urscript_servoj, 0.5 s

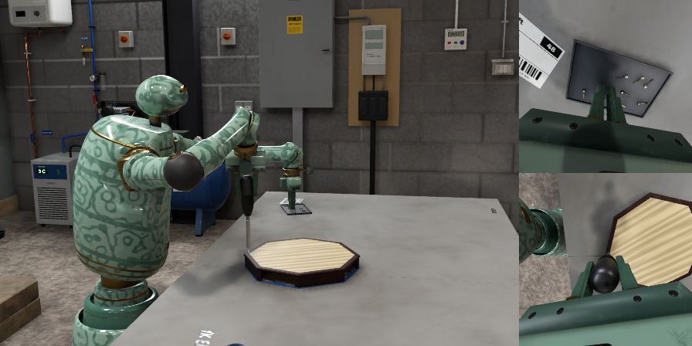R joints 121 65 -80 125 150 -110 15, 425 -222 983, 2 26 -96, 100 -8 0, 36. L joints 84 53 -66 72 111 -111 64, 603 421 775, 0 0 -100, 20 -98 0, 6. Torso joints 179. Base. Camera 417 -1952 1373, 3 98 -19, 100 -3 -2
servoj([2.1165, 1.1324, -1.3979, 2.1901, 2.6214, -1.9239, 0.2595]) # right
rq_move(172) # right
servoj([1.4589, 0.9242, -1.1503, 1.2652, 1.9453, -1.9435, 1.1185]) # left
rq_move(240) # left
set_torso([0.179])
set_base([0.000, 0.000, 0.0000])

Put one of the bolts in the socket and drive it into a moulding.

servoj([2.1061, 1.1337, -1.3981, 2.1949, 2.6082, -1.9151, 0.2555]) # right
rq_move(195) # right
servoj([1.4581, 0.9238, -1.1502, 1.2641, 1.9451, -1.9426, 1.1172]) # left
rq_move(236) # left
set_base([0.000, 0.000, -0.0003])
